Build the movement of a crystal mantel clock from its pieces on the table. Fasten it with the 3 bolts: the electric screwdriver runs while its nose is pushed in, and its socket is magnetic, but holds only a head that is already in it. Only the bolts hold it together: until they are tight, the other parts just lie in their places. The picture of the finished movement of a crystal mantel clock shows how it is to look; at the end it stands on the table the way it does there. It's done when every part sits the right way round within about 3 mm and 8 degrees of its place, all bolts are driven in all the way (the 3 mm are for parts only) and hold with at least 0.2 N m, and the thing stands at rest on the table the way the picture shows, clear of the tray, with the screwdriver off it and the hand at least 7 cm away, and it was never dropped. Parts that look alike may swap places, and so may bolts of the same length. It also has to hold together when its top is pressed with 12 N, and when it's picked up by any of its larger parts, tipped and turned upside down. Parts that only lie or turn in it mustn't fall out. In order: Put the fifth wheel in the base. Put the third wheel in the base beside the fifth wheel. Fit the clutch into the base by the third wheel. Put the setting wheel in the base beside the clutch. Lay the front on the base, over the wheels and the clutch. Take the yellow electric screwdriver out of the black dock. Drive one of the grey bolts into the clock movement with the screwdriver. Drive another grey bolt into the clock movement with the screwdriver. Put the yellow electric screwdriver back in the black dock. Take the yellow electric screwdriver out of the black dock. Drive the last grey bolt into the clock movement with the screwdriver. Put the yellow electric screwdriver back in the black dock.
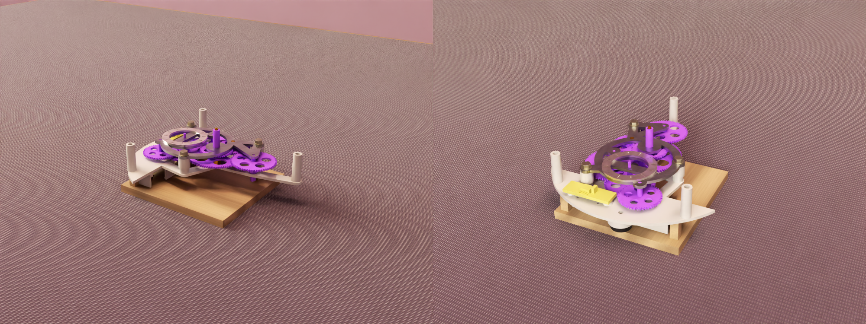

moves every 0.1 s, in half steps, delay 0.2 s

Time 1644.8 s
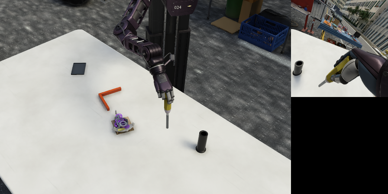C542 R531720484518598489528484405020t513514605i520545606m506548606r492537547l482535543e480692570

B507506549
B505504537
Rt500515497 B503503522
hold
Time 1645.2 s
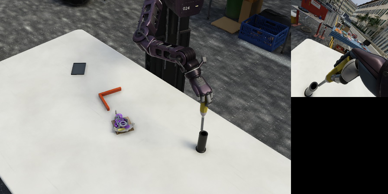C542 R565720481520598492543484411020t513514605i520545606m506548606r492537547l482535543e502692557

Rm499489494
hold
hold
Rt501516497m498490495
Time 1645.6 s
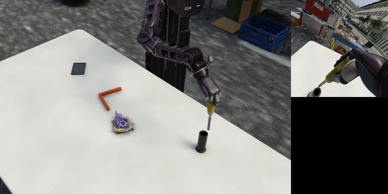C542 R569720482520598493546484412020t513513605i520544606m506548606r492537547l482535543e507692555

hold
Rm499489494
hold
hold
